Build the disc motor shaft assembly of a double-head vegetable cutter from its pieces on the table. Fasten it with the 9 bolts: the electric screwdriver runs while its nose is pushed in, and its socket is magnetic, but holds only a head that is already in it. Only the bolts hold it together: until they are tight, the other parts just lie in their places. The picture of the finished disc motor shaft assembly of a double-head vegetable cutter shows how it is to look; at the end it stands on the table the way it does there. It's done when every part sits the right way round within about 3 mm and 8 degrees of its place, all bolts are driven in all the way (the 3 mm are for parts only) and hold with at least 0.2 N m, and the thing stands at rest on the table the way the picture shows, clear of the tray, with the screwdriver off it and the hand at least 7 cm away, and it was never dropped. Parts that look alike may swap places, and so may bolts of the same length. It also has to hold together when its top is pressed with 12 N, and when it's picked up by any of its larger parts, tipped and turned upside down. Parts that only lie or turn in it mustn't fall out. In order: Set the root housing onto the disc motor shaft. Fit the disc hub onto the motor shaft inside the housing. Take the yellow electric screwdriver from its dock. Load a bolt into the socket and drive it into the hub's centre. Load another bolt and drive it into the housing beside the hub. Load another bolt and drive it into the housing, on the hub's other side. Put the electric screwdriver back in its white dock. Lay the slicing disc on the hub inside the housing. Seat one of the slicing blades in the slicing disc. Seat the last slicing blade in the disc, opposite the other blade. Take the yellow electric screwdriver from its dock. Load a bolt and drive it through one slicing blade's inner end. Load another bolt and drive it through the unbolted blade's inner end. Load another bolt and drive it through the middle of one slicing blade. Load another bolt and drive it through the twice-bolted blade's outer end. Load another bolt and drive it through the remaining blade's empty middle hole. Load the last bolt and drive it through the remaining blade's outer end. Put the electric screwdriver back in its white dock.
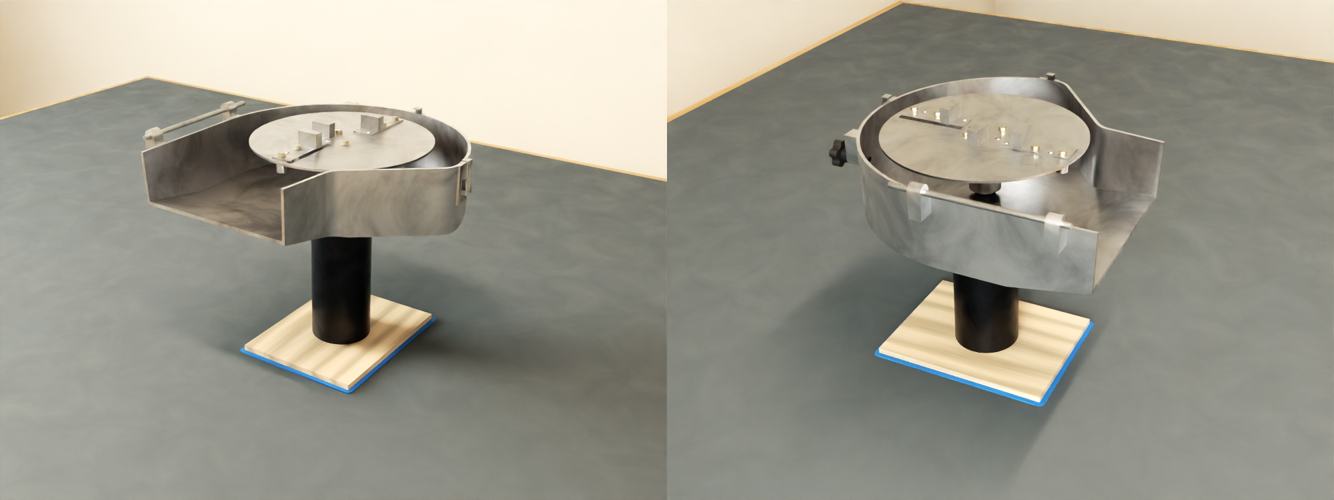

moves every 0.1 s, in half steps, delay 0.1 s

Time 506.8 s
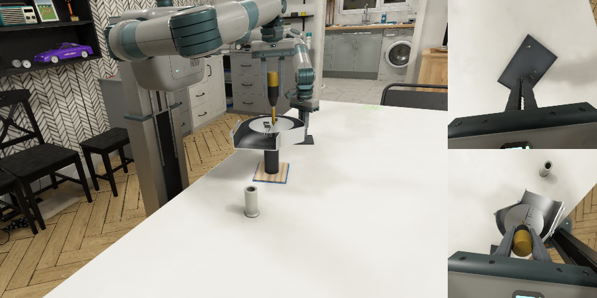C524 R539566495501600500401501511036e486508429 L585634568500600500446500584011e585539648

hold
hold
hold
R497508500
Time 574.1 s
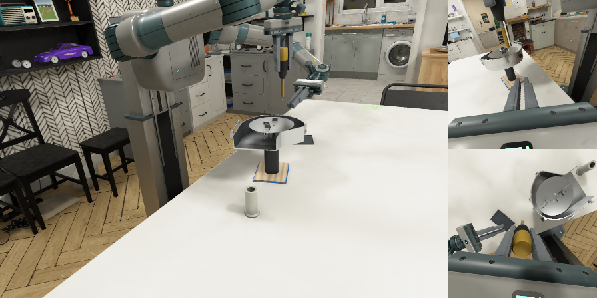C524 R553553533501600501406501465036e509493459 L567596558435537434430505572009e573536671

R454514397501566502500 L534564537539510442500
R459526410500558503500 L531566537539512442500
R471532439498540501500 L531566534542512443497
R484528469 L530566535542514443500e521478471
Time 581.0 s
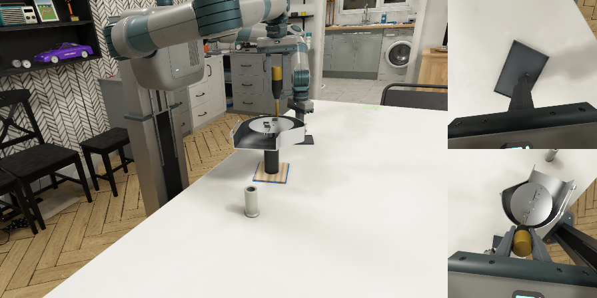C524 R545566513500600500401500511036e499500442 L580637569500600500462500592000e586535647

L502490496500492500500
R496510501 L498488504499476498500
L497488510499460498514
R496510501502500499500 L497488512502450499507
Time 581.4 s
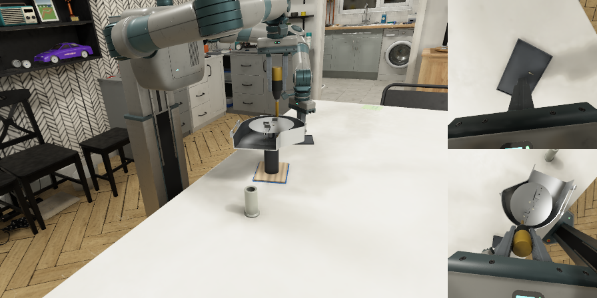C524 R545566513500600500401500511036e499500442 L581636568500600500458500591000e586535646

L498488511500446500508
L500488513500444500500e497498510
L500490513500444500503
L500488513500444500500
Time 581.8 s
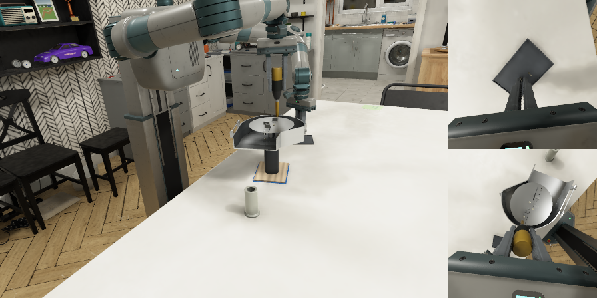C524 R545566513501600500401500511036e499500442 L581634570500600500434500575006e585535649

L500490513500446500503
L500490513500446500500
L498492511500452500500
R498508501
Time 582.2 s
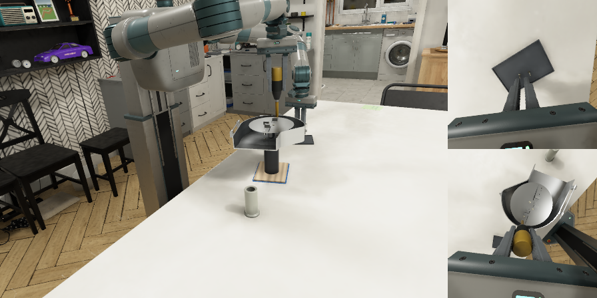C524 R545566513500600500401500511036e499500442 L581633572500600500414500551011e584535652

hold
hold
R497508500
hold
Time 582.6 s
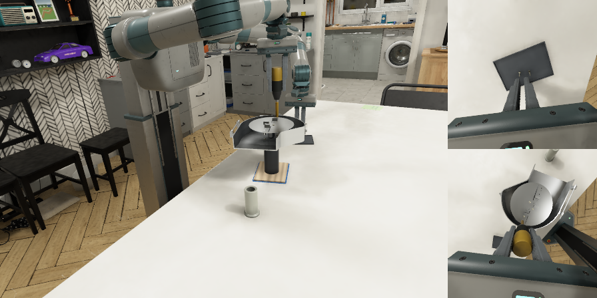C524 R545566513500600500401500511036e499500442 L581633573500600500408500539011e583535653

R497508500
hold
hold
hold
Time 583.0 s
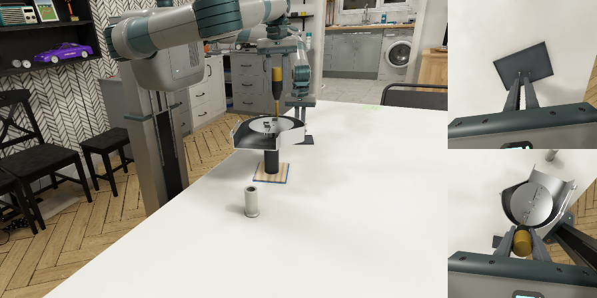C524 R545567513500600501401500511036e499501442 L581633573500600500408500539011e583535653

hold
hold
hold
R497508500
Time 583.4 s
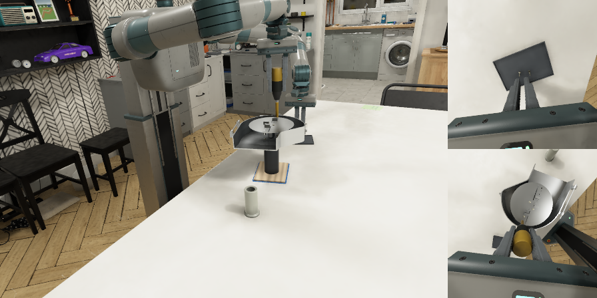C524 R545567513500600501401500511036e499501442 L581633573500600500408500539011e583535653

hold
hold
hold
hold
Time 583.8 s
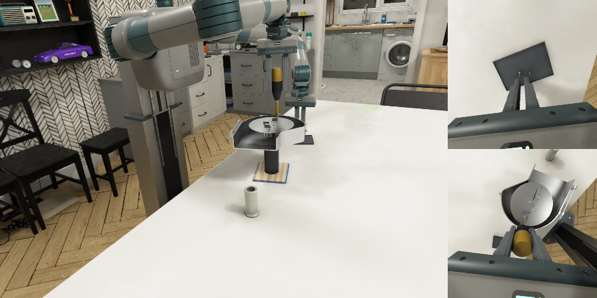C524 R545567513500600501401500511036e498501442 L581633573500600500408500539011e583535653

R498508501
hold
R497508502
hold
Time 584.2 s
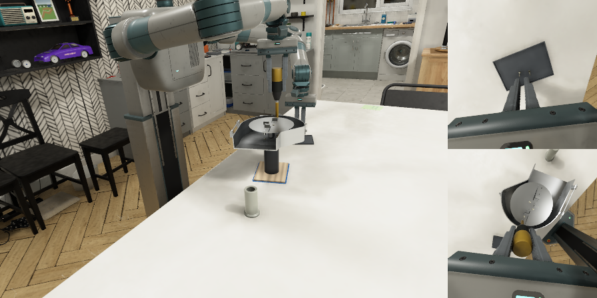C524 R545567513500600501401500511036e499501442 L581633573500600500408500539011e583535653

hold
hold
hold
hold
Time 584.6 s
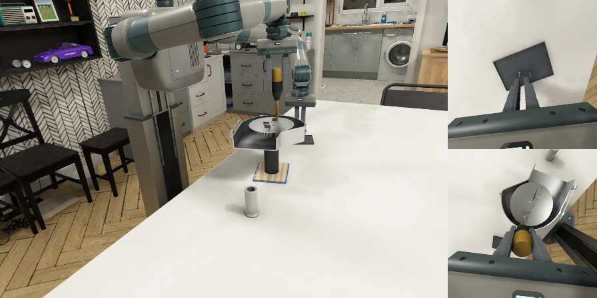C524 R545567513500600500401500511036e499501442 L581633573500600500408500539011e583535653

hold
hold
R497508500
hold
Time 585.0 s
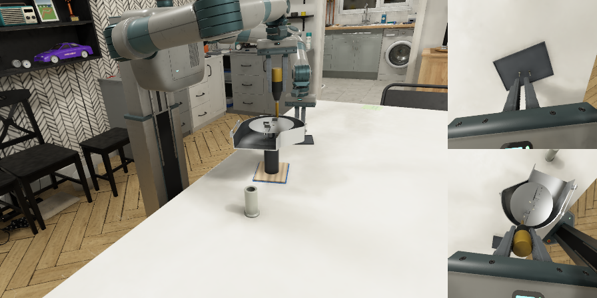C524 R545567513500600500401500511036e499501442 L581633573500600500408500539011e583535653

hold
hold
hold
hold
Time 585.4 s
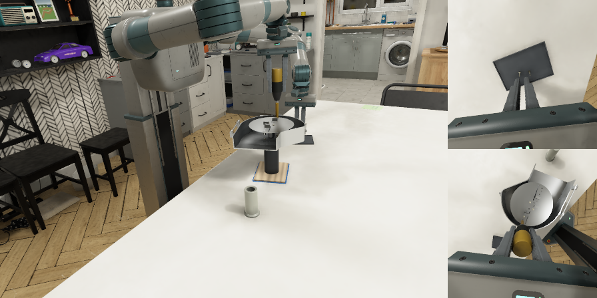C524 R545567513500600500400500510036e499501442 L581633573500600500408500539011e583535653

hold
hold
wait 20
R496500501 L500500497500506500500
R496490501 L502506493500520500500
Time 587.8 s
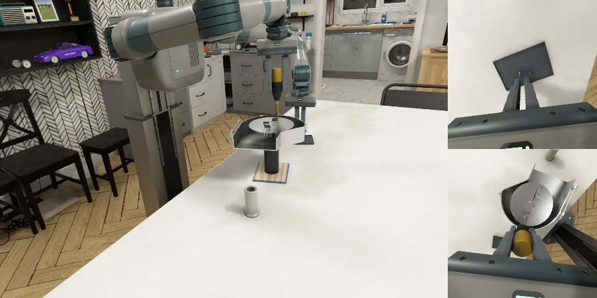C524 R545567513500600500401500511036e499501442 L581633573500600500408500539011e583535653

R497476502 L504512489500534500504
R498462501 L505516486502542499500
R499444508 L503518490502536499497
R499430518e505456516 L500516493
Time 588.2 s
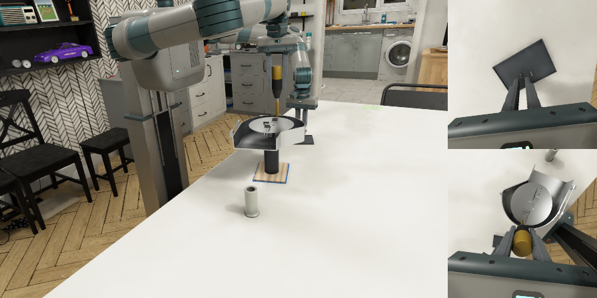C524 R546564513500600501401500511036e498500442 L583635572500600500416500554014e584536651

R500428540 L498514497500510500500
R504430565 L497512500
R508434590 L498510501
R512442604 L498508501
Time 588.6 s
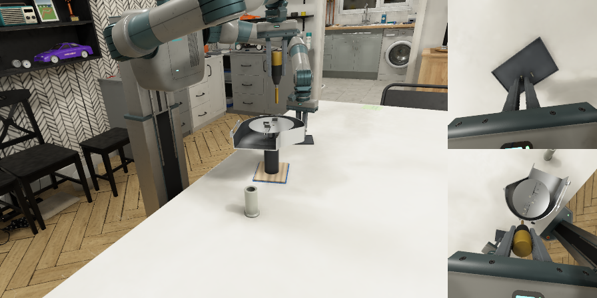C524 R546553520500600501401500511036e500492446 L582637571500600501420499560012e584537649

R510454603
R508464587 L497502500
R503476560 L497502500
hold
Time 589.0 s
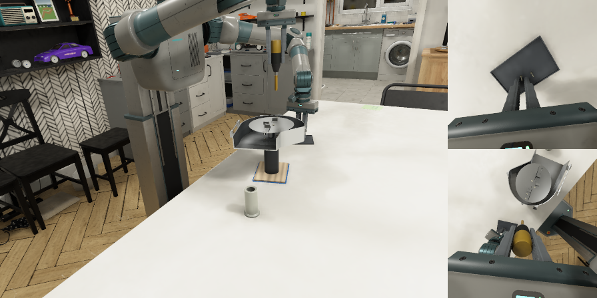C524 R548546536500600501401500511036e508486460 L583638571500600501420500560012e584538649

R498492511
hold
hold
hold
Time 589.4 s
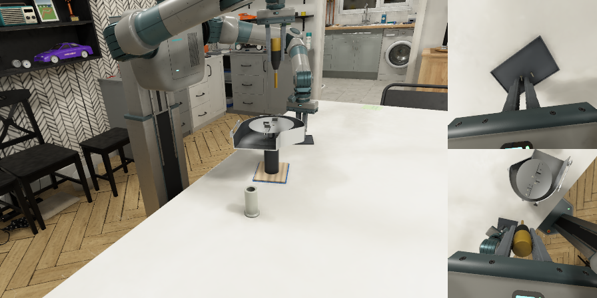C524 R549545539500600501401500511036e509485463 L583638571500600501420500560012e584538649

hold
L497500500500500500488
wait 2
L497500500
hold
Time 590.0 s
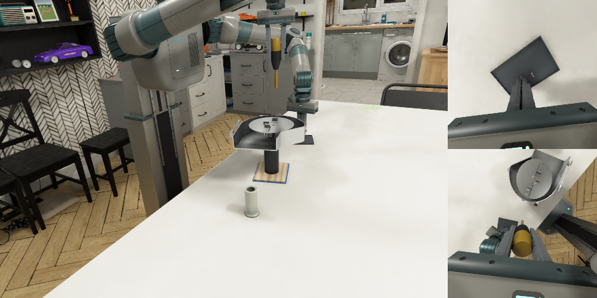C524 R549545539500600501401500511036e510485463 L583639571500600500420500560002e584538649

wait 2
L497488500
L497476500498500501500
L492456496490502507500e497474520
L484442489481502517500
L475432481469504529500
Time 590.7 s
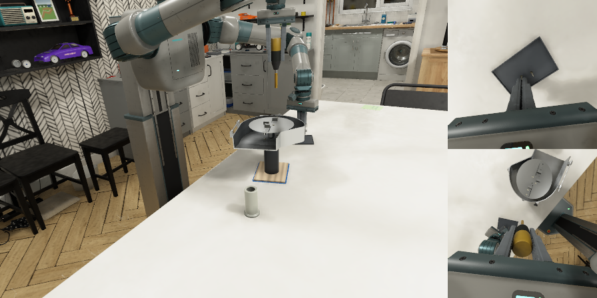C524 R549545539500600501401500511036e509485463 L583636571499600499420500560002e584536650

L469428473459504539500
L466426468451506545500
L462426466448506547500
L461424462445506547500
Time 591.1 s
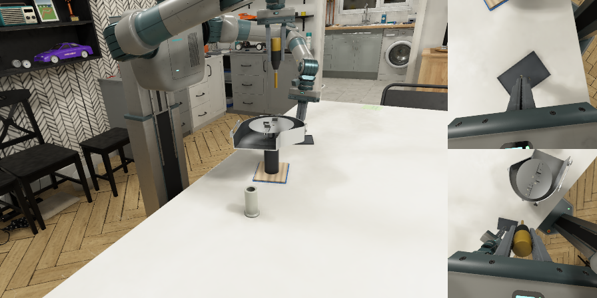C524 R549545539500600501401500511036e509485463 L578625568480596481422497563002e581531660

L461422462445504547500
L461422462445504547500
L459420463445504547500
L458420462445504547500
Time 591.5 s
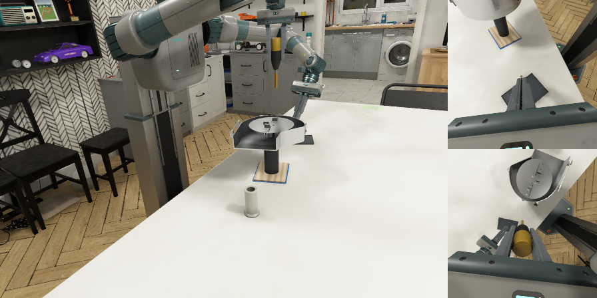C524 R549545539500600501401500511036e509485463 L572613562456578455425496566002e576532668

L459420463445502547500
L459420463444502545500
L462420466444502545500e492546493
L467428473450502540500
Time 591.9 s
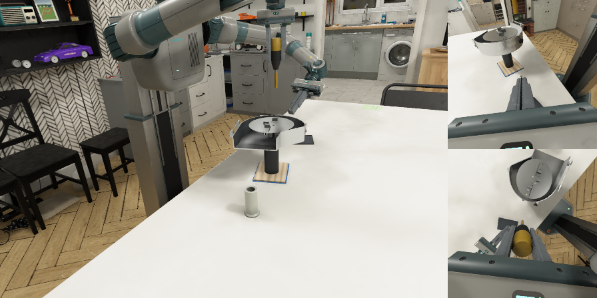C524 R549545539500600501401500511036e509485463 L566600556439548437427497569002e573538670

L473442478460502533500
L482462486475500519500
L490480493487500510500
L493490498495500504500
